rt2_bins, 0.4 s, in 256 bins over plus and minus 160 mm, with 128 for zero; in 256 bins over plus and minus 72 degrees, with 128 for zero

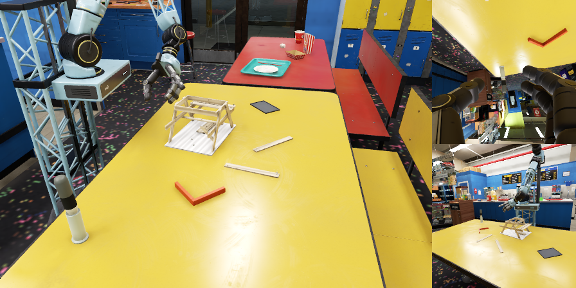R 430 -148 259, -9 -76 -64, 94 -27 19, 67, tips 0 -48 176, 30 41 178, 0 42 178, -30 124 157. Base. Camera 826 -1326 729, -12 86 -49, 99 14 -1

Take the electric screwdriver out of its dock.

0 112 62 137 141 123 119 157 128 129 128 128 132 128 128 131 128 128 128 127 128 128 128
